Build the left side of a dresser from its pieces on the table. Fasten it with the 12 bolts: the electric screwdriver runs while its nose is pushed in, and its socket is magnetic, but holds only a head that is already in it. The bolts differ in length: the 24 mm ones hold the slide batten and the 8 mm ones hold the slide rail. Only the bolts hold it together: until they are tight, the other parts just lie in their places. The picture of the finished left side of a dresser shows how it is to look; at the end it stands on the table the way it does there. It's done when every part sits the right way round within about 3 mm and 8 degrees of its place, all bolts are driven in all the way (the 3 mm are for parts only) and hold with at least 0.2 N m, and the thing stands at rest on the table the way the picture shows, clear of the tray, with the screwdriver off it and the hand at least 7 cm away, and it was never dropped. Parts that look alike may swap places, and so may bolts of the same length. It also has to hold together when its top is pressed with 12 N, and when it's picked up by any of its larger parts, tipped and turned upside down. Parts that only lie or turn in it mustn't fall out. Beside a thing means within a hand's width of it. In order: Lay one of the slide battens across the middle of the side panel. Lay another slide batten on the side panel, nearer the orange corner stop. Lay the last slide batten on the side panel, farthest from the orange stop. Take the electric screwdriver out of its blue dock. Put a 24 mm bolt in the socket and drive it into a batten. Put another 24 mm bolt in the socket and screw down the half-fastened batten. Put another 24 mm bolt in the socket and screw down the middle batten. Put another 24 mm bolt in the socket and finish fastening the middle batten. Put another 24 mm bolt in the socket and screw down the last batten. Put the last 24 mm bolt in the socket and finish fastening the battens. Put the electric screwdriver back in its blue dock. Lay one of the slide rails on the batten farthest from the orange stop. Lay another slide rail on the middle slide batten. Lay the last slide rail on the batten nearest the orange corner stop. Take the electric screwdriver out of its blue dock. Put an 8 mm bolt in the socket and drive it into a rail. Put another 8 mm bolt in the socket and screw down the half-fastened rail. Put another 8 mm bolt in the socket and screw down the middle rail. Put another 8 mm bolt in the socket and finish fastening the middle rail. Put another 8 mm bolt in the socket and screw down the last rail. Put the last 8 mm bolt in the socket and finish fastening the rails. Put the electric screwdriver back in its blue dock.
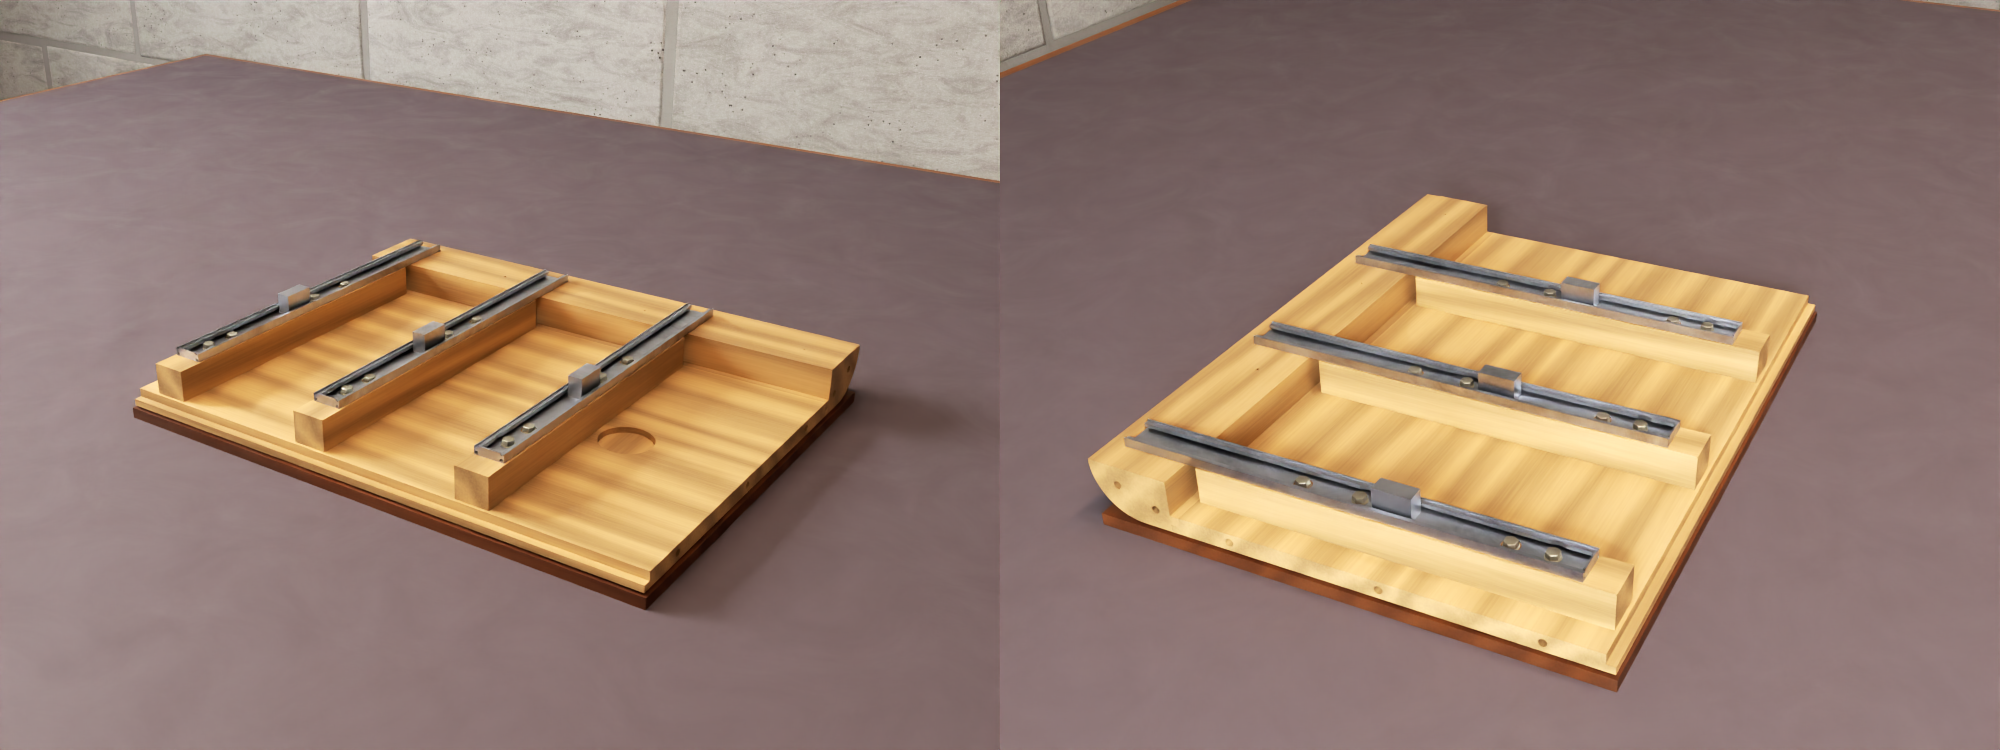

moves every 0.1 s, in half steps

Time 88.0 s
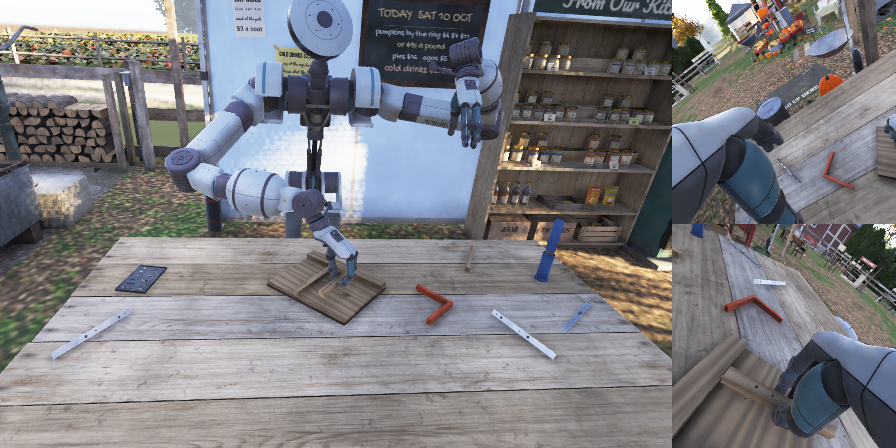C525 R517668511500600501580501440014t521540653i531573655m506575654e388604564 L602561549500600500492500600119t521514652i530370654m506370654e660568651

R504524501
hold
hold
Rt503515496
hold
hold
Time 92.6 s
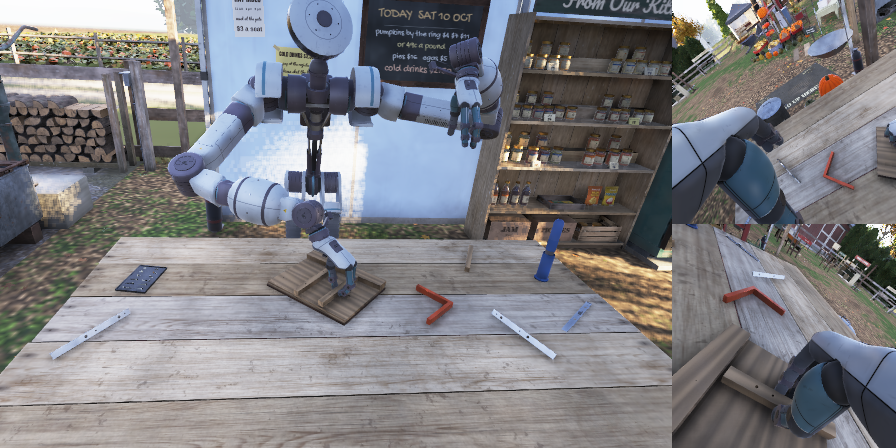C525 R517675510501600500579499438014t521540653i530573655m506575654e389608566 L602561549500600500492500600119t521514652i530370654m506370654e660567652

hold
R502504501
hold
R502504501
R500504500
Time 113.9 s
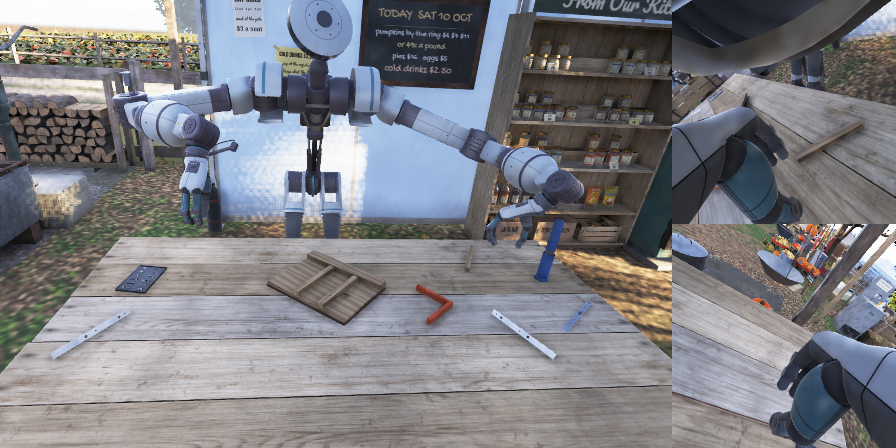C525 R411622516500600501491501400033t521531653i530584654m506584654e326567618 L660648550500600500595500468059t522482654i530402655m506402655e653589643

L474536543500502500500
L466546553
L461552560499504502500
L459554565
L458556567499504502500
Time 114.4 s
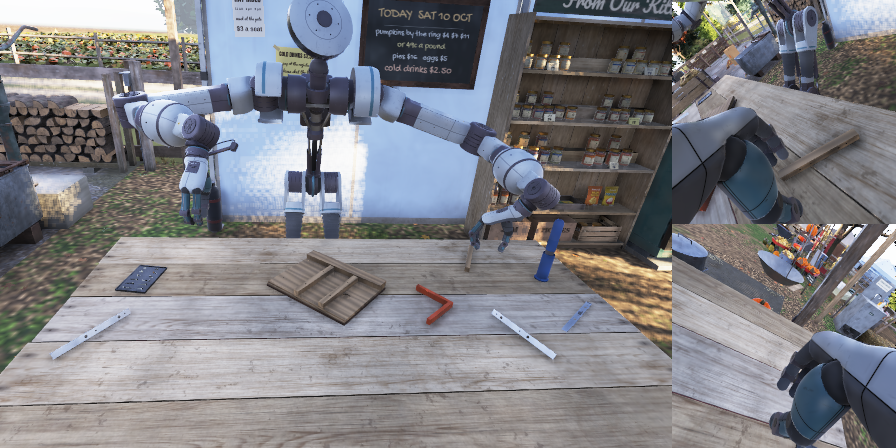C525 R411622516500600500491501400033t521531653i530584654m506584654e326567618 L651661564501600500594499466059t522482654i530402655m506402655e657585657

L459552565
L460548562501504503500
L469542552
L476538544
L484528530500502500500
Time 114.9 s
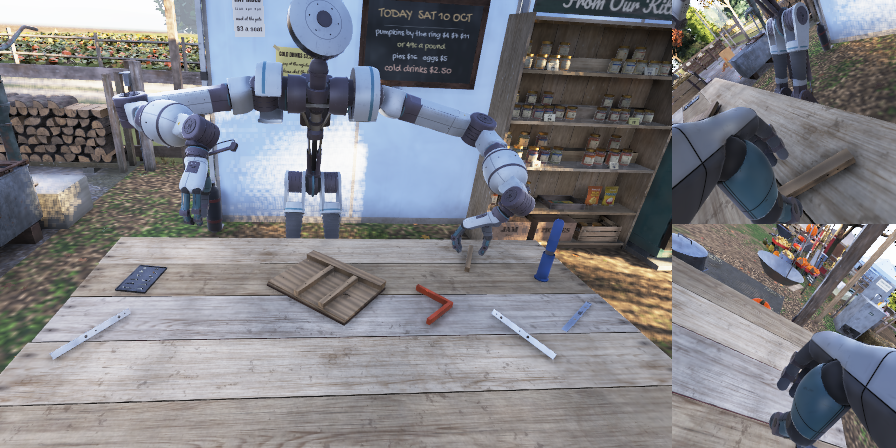C525 R411622516500600500491501400033t521531653i530584654m506584654e326567618 L641673579500600500593500464059t522482654i530402655m506402655e659578667

L490518520
L494510509
L497504503
Le501494496
hold
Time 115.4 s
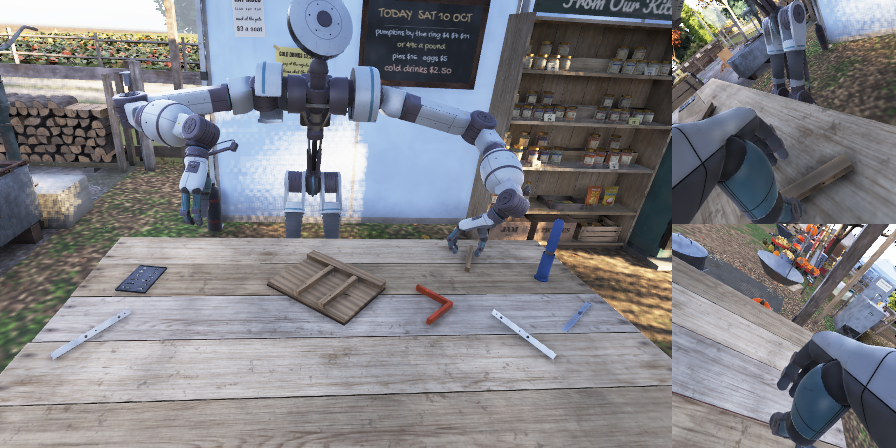C525 R411622516500600500491501400033t521531653i530584654m506584654e326567618 L640676581501600500593499463059t522482654i530402655m506402655e659577668

hold
hold
hold
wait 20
L499506497
L498514495
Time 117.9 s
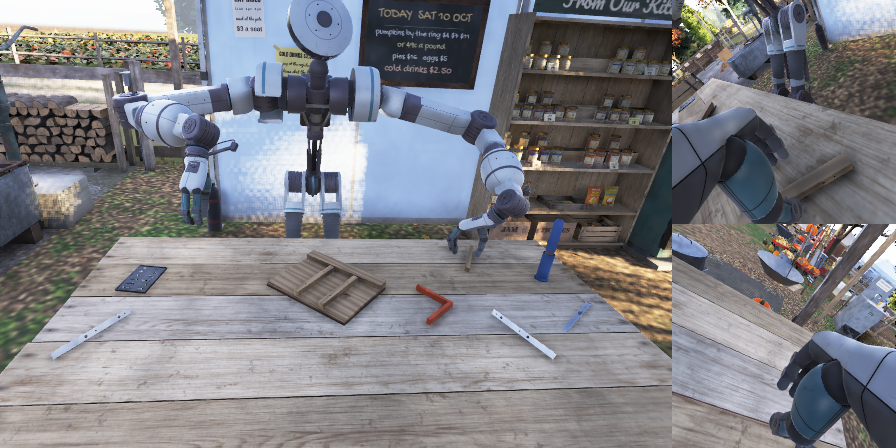C525 R411622516500600500491500400033t521531653i530584654m506584654e326567618 L640676581500600500593500463059t522482654i530402655m506402655e660576667

L497518497
L498516499
L500514500
L500512500
L497508503
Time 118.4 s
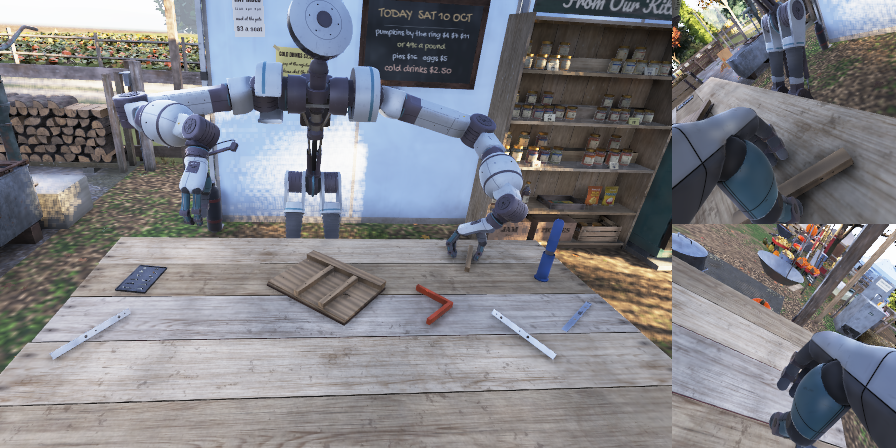C525 R411622516500600500491501400033t521531653i530584654m506584654e326567618 L639680581500600500593500463059t522482654i530402655m506402655e659580667

L492504503
L490502503
L490502503
L492498503
L492496503
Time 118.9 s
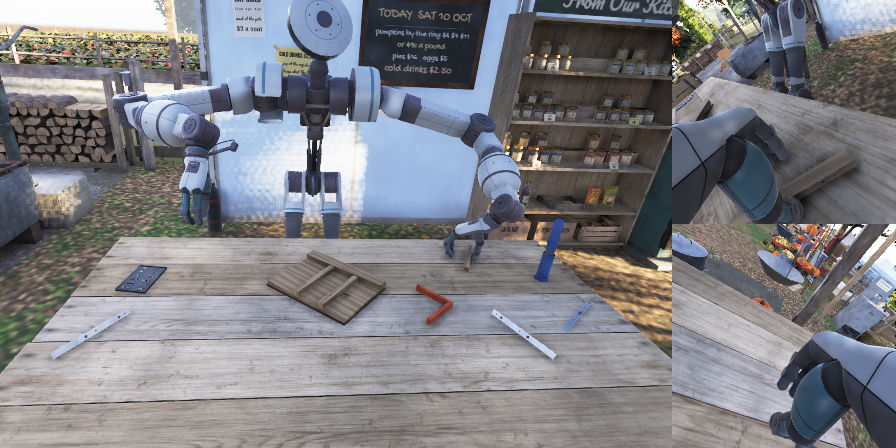C525 R411622516500600500491501400033t521531653i530584654m506584654e326567618 L637680582500600500593499463059t522482654i530402655m506402655e659580667

L492492503499500502500
L491492505
L491490505
L490490503
L488492502
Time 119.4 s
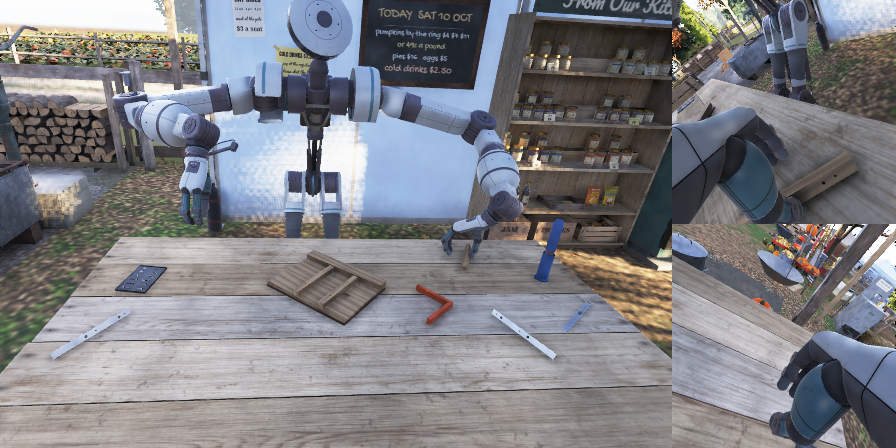C525 R411622516500600500491500400033t521531653i530584654m506584654e326567618 L635678583500600499593500463059t522482654i530402655m506402655e659577668

L488494504
L490494504
L491494505
L496486500
L499480493
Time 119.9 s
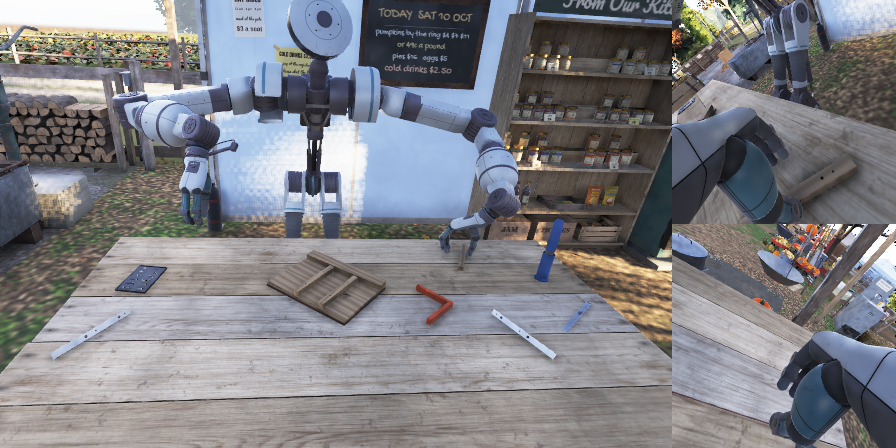C525 R411622516500600501491501400033t521531653i530584654m506584654e326567618 L633676583500600499593500463059t522482654i530402655m506402655e660575669

L506482479
L513494468
L515502467
L510504476
L504502489501500498500
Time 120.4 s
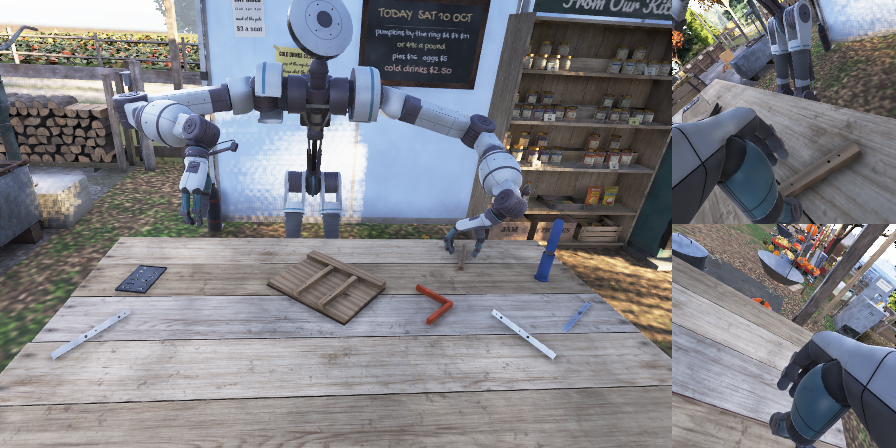C525 R412622516500600501491501400033t521531653i530584654m506584654e326567618 L635674577499600500593500463060t522482654i530402655m506402655e659580666

L501500496
hold
hold
hold
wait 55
Lt500499500i500501500m500501500
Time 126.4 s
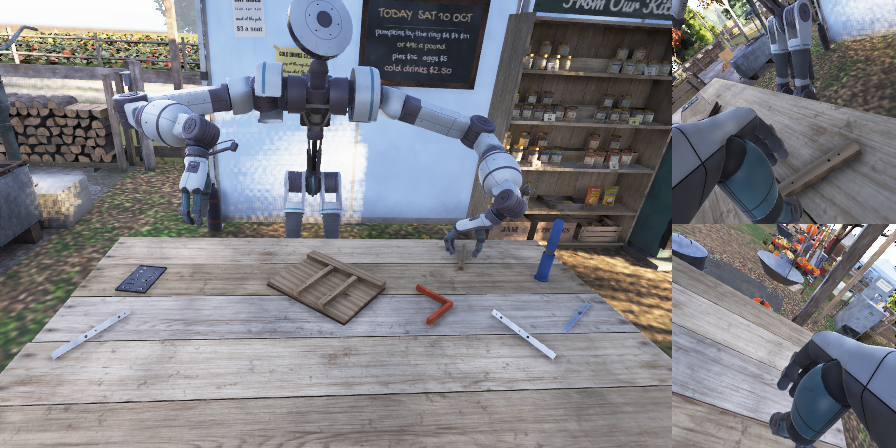C525 R411622516500600500491501400033t521531653i530584654m506584654e326567618 L635674577500600500593500463059t522482654i530402655m506402655e658581665

L503504508t500495500i500505500m500505500
L510510517t500494500
L515516523500498500500i500506500m500505500
L514520525t500495500i500505500m500505500
L510520517t500499500i500501500m500501500
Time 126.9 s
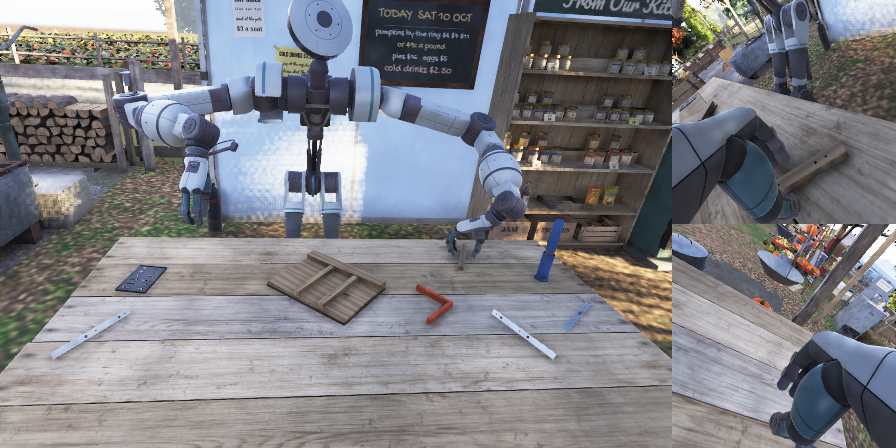C525 R411622516500600500491500400033t521531653i530584654m506584654e326567618 L638678581500600500593500464046t522476654i530410655m506409655e659578667

L503520508t500495499i500504499m500502499
L500516500t500490498i500507499m500504499
Lt500487498i500509499m500505499
Lt500502500i500498500m500500501
Lm500498501
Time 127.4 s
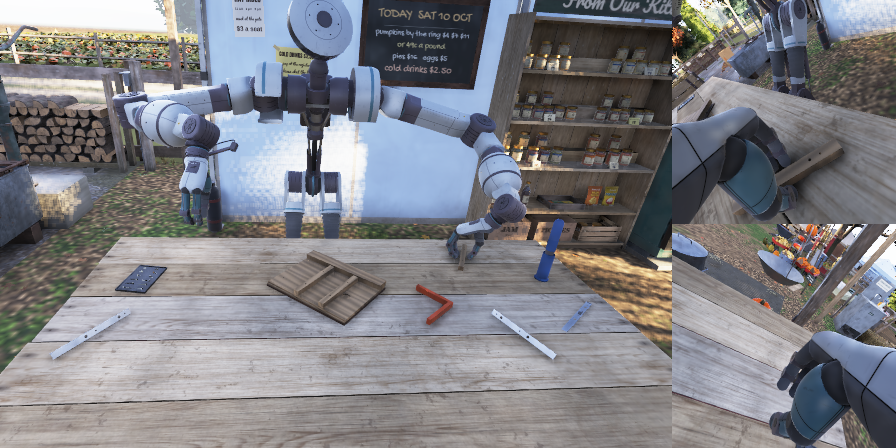C525 R411622516500600501491501400033t521531653i530584654m506584654e326567618 L638680582500600500593500464034t522468652i530415654m506412654e659580667

Li500494501
hold
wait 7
Lt500498501i500503500m500502500
Lt500495501i500506500m500505500
Lt500495500i500506500m500505500
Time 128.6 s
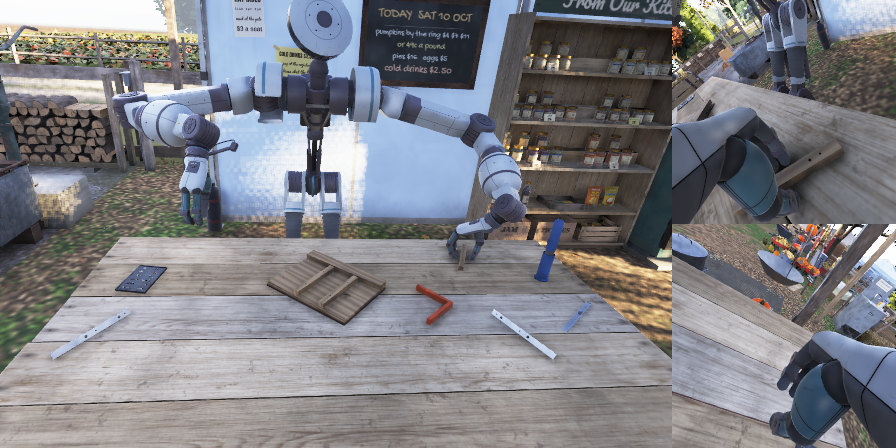C525 R411622516500600500491501400033t521531653i530584654m506584654e326567618 L638680582500600500593500464039t522472654i530413655m506412655e659580667

Lt500494500i500506500m500505500
Lt500495500i500506500m500505500
Li500506500m500505500
Lt499495500i500506500m500505500
Lt499495500i500506500m500505500
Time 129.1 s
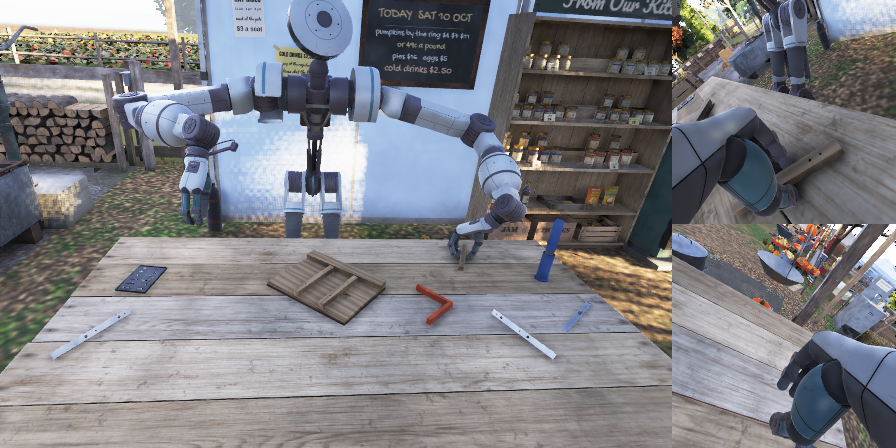C525 R411622516500600500491501400033t521531653i530584654m506584654e326567618 L638680582500600500593500464021t521464654i530423655m506421655e659580667

Lt500495500i500507500m500505500
Lt500495500i500501500m500506500
Lt500499499i500499499m500506499
Lt500497499i500504499m500501499
Lt501492498i500509498m500501499
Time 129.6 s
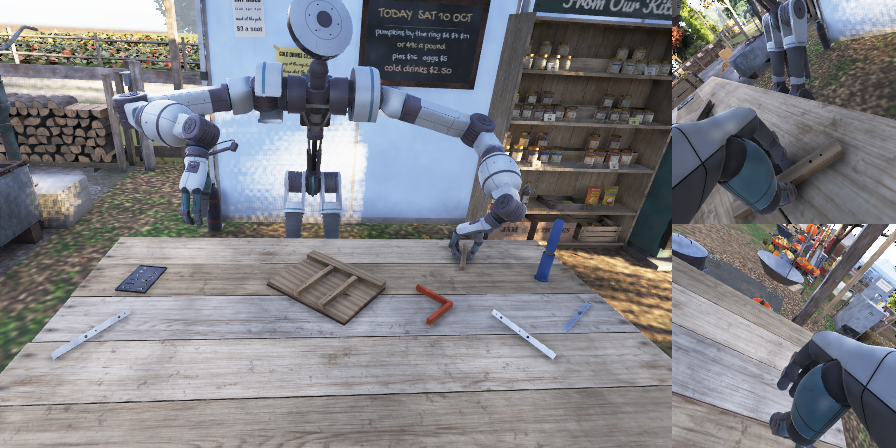C525 R411622516500600500491501400033t521531653i530584654m506584654e326567618 L638680582500600500593500464016t521462654i530426655m506426655e659580667

Lt501486496i500511497m500502498
Lt501483495i500512496m500504498
hold
Lt502484496
Lt502485496
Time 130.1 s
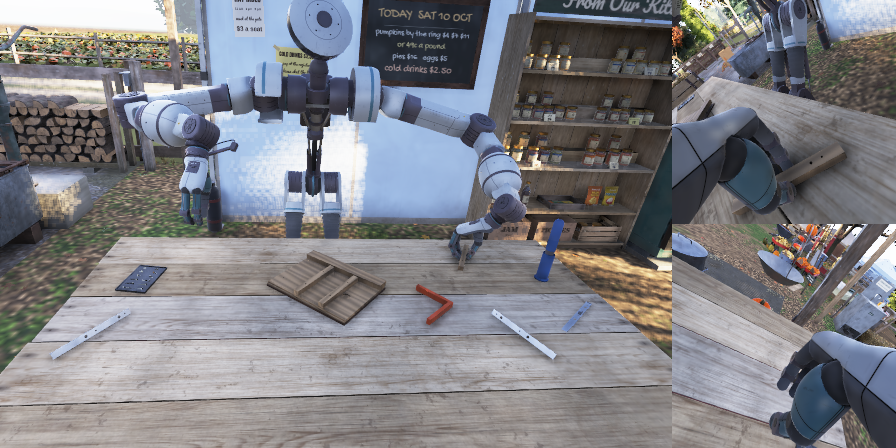C525 R411622516500600500491501400033t521531653i530584654m506584654e326567618 L638680582500600500593500464014t521460653i530427655m506425654e659580667

hold
hold
hold
hold
Lt503485496
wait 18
Li499512496
Lm500504499
Lt503485496
L500498500
R488500502500504500500 L500488500
R472502506500506500500 L500472500
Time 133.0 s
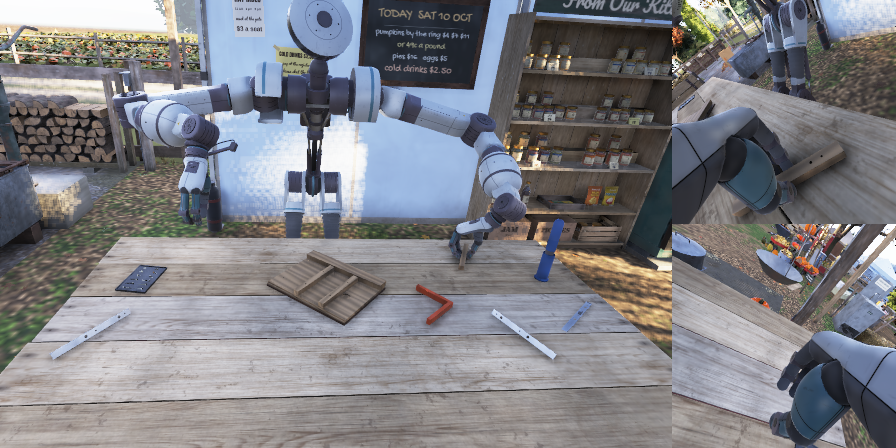C525 R411622516500600501490501400033t521531653i530584654m506584654e325567619 L638679582500600500593500464014t521461653i530427655m506426655e659579667

R453500509500508500500 L498446499502498501500
R438498514500510500500 L492428499504496500500
R422496516500514500500 L474432494512488496500
R413498517500516500500 L454450486522480494500
R409498518500516500500 L437466479529476492500
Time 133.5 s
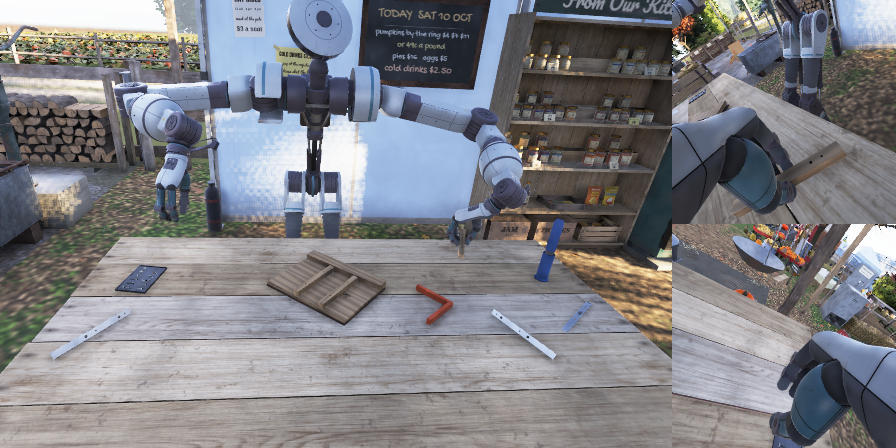C525 R392622520500600500479500402033t521531653i530584654m506584654e321561631 L632664580503599511596500474014t521461653i530427655m506426655e660574667

R406500519500516500500 L432474475530476490500
R402498519500518500500 L432478477530476490500
R402496519500518500500 L432482477530474488500e483548457
R406498519500516500500 L434482476529474486500
R412502515499516502500 L436480472527476485500
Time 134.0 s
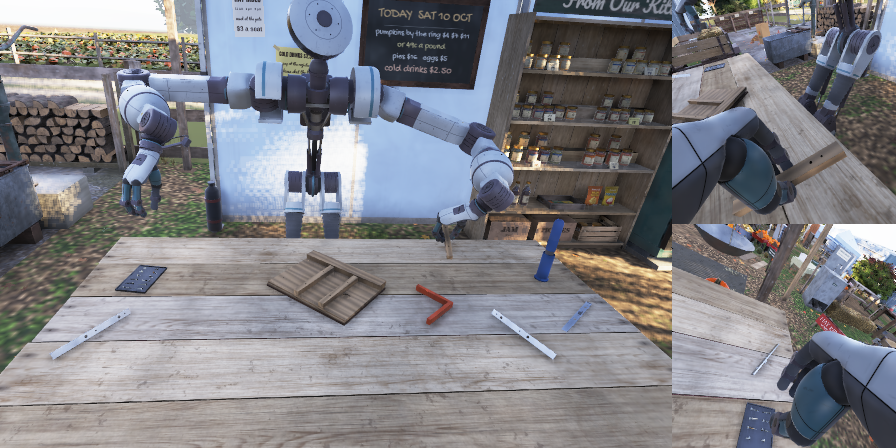C525 R367621524500600500465501407033t521531653i530584654m506584654e318550646 L615658575508592537600494495014t521461653i530427655m506426655e656587657

R426504512499514502500 L433482473527476485500
R442500509500512500500e497488529 L431484474528476483500
R458500509500508500500 L429486478527478481500
R474500507500504500500 L428486480524478477500
R485502505 L428486482522478477500
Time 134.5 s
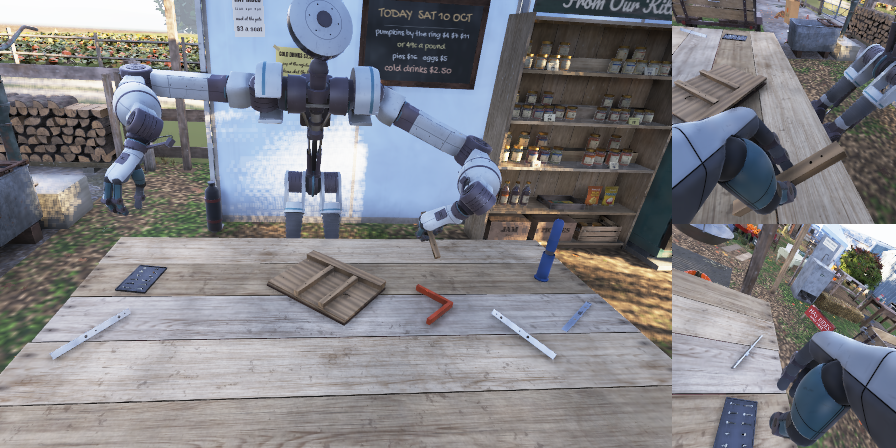C525 R355622526500600500457501409033t521531653i530584654m506584654e317547653 L597653570512579560596476512014t521461653i530427655m506426655e650598643

R493500501500502500500 L428486482520476476500
L428488480520476476500
L429486478519478473500
L430488476516478472500e477502439
L429488478514478471500e481486439
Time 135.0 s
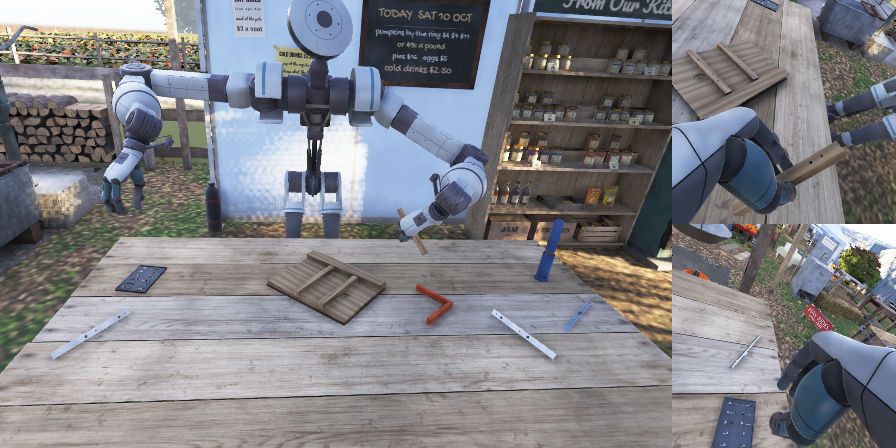C525 R355622526500600500457500410033t521531653i530584654m506584654e317547654 L579649565516564575584451524014t521461653i530427655m506426655e643603629

L430490481510478470500
L432492482508476469500e479486444
L432496482506476468500e477486444
L433494480504476467500e475482443
L430498481502476468500e474480442
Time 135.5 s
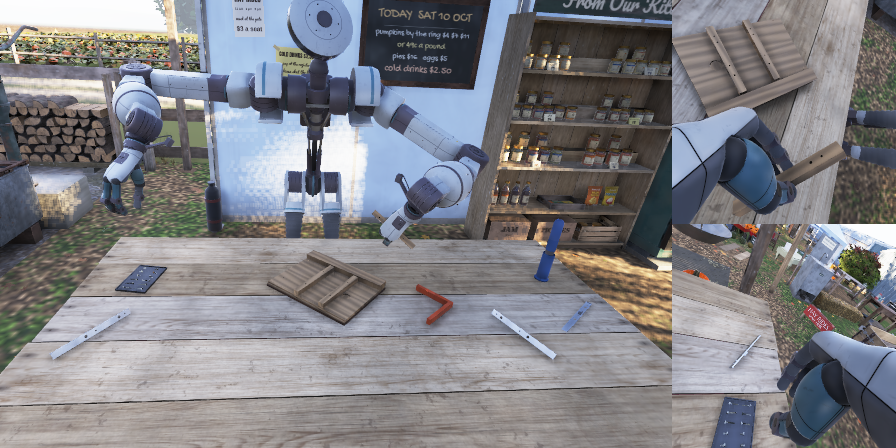C525 R355622526500600500457500410033t521531653i530584654m506584654e317547654 L561647560516553583560428534014t521461653i530427655m506426655e637600614

L434498482499476470500
L435500485497476469500e472492452
L437500486495476470500e473478448
L439500485493476469500
L439502485490476470500e469484453
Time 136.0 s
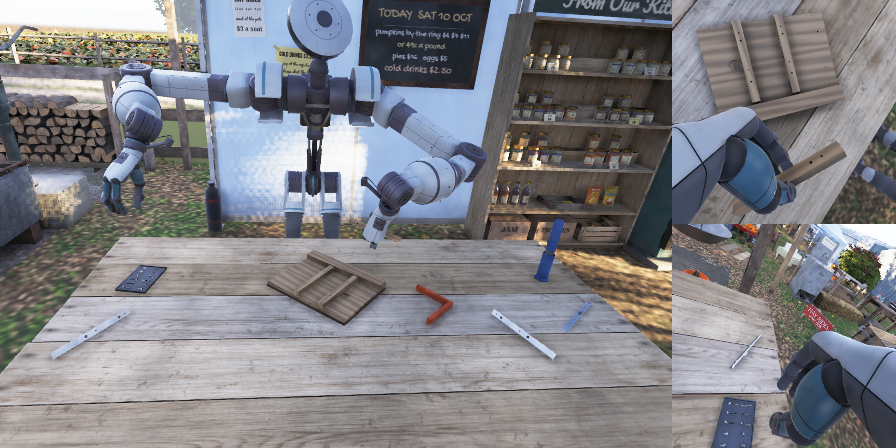C525 R355622526500600500457500410033t521531653i530584654m506584654e317546654 L546647556513551585532417545014t521461653i530427655m506426655e630595601

L439506486488474471500i499513496e470478451
L439504485485474473500e469468449
L439504486485474473500
L441504487482476474500e460482454
L441506487482476476500e462470450
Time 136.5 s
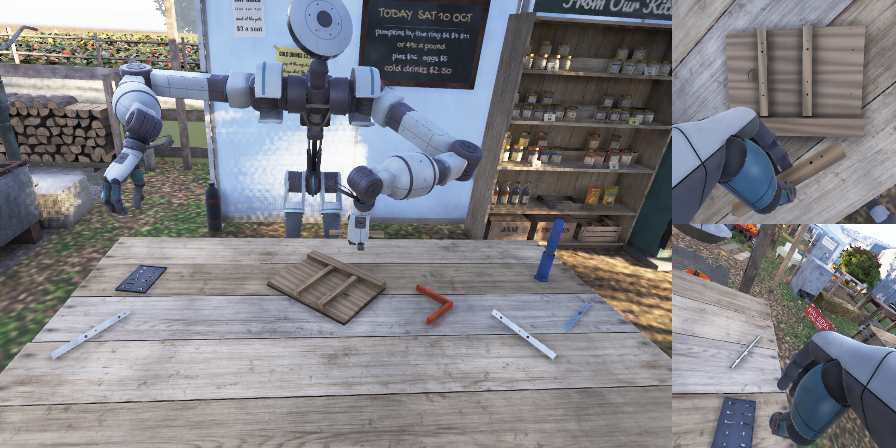C525 R355622526500600500457500410033t521531653i530584654m506584654e317547654 L529649552507559581496419559013t521461653i529427655m506426655e621590588

L441506487479474477500
L442508488478474478500e457482457
L444508489478474478500e456470454
L447506487476476480500e455466456
L445508491473476481500
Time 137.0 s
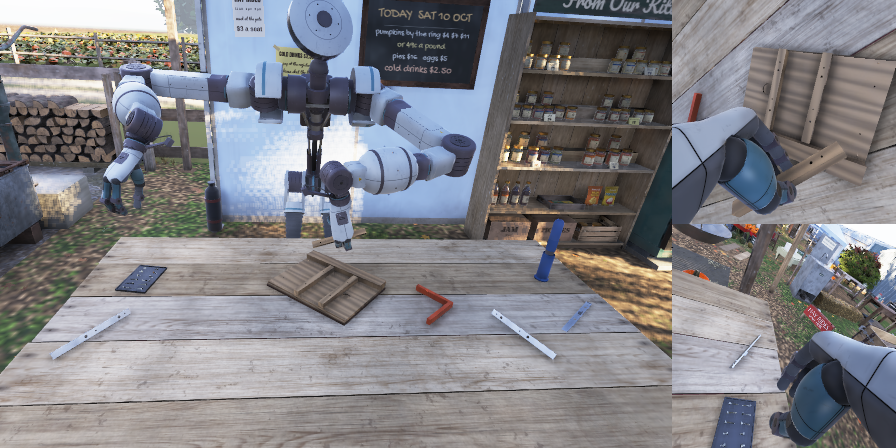C525 R355622526500600500457500410033t521531653i530584654m506584654e317547654 L515652548503572569467435569013t521461653i529427655m506426655e610583576

L443508492472476484500e449478460
L444510490472476484500e446468457
L446508489471476486500e443470458
L445510491470476488500e439466459
L445512491470476490500m500503499e436474461
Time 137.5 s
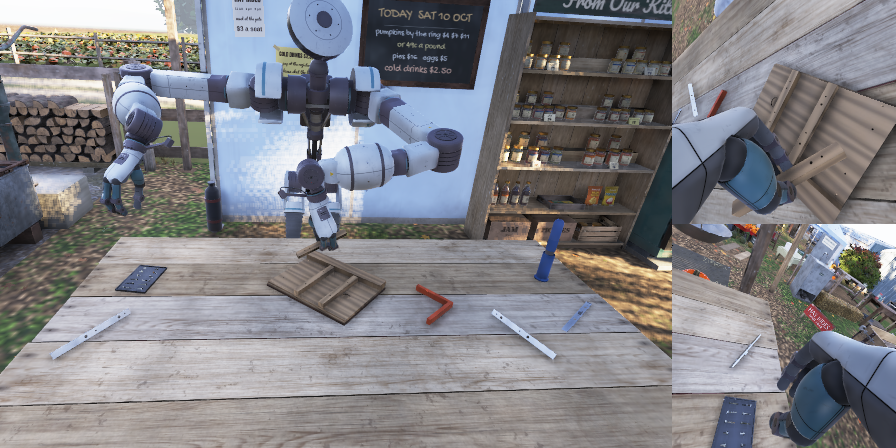C525 R355622526500600500457501410033t521531653i530584654m506584654e317547653 L500655544500587549444459572013t521461653i529427655m506426655e597577566

L444510489468476489500i500513495e430474464
L447514494467478491500e428474465
L448514495466478493500e430478470
L448514496465478495500e425476472
L448514496467480497500e420478473
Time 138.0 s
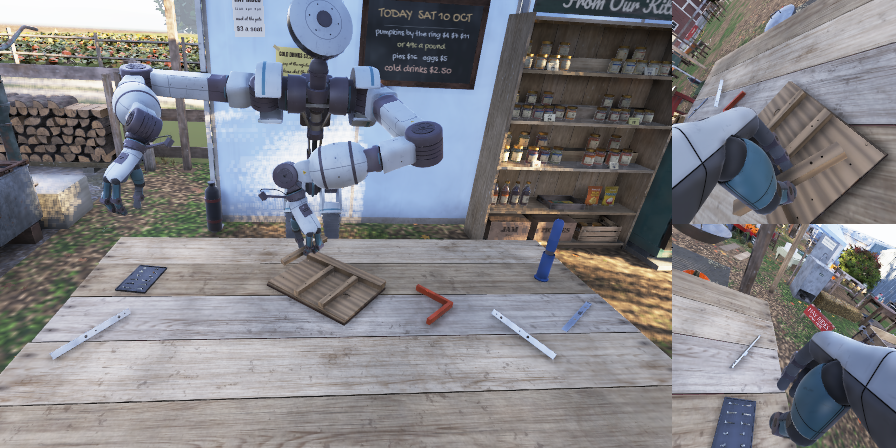C525 R355622526500600500457500410033t521531653i530584654m506584654e317546654 L486659541499598521427484567013t521461653i530428655m506426655e579571557

L453514494467482497500
L458518496469482496500
L467522496477486497500
L477534497486490499500e458522498
L491538496492496499500
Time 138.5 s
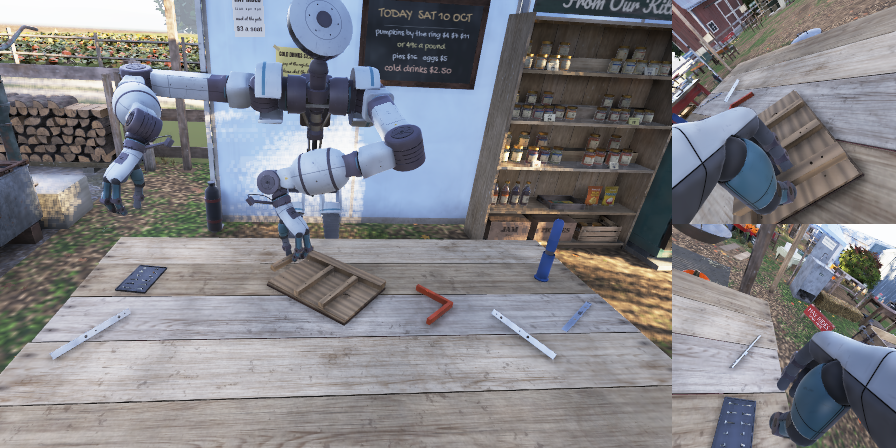C525 R355622526500600500457500410033t521531653i530584654m506584654e317547654 L478664539499600502420498560013t521461653i530428655m506426655e563573554

L497530497
L500520500
hold
L500500500
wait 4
Lt502485496
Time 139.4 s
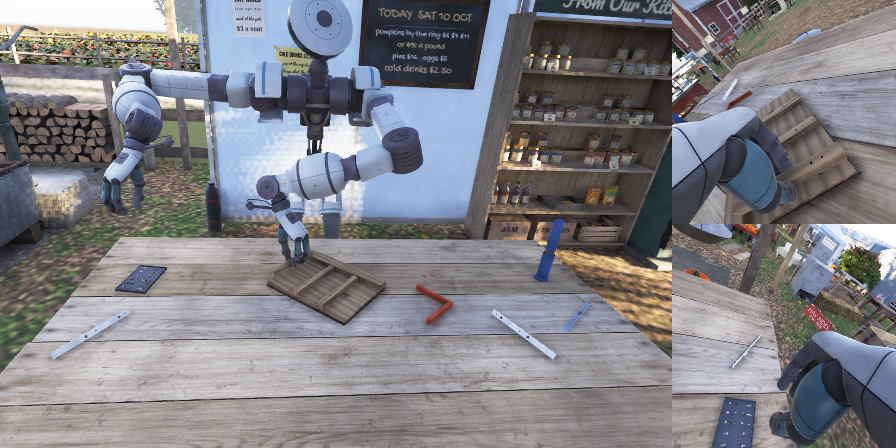C525 R355622526500600500457500410033t521531653i530584654m506584654e317546654 L478669538500600500420500559013t521461653i530428655m506426655e562576554

hold
hold
hold
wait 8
L500504500501498498500
L502514501501496498500
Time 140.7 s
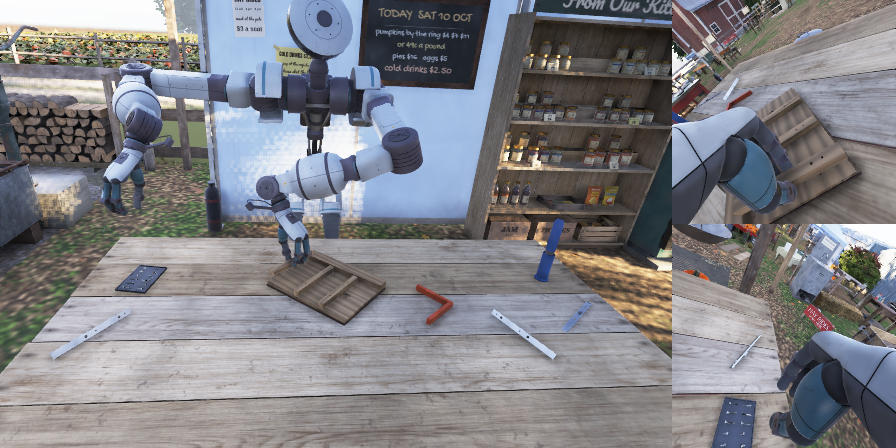C525 R355622526500600500457500410033t521531653i530584654m506584654e317546654 L478669538500600501419500559014t521461653i530428655m506426655e561576554

L502524501500494500500t503485496
L502526501
L502522501498496499500
L500516500
L499512502
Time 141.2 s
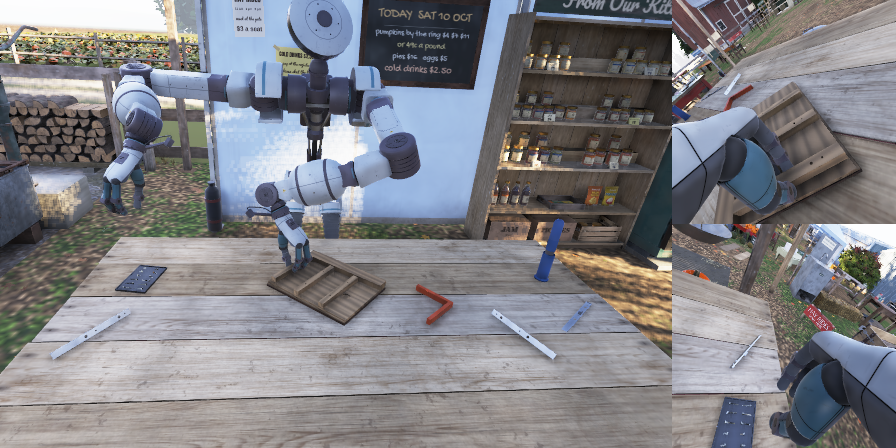C525 R355622526500600500457500410033t521531653i530584654m506584654e317546654 L478675539501600500417501556014t521461653i530428655m506426655e560580555

hold
L500502500
hold
hold
Lm501503499
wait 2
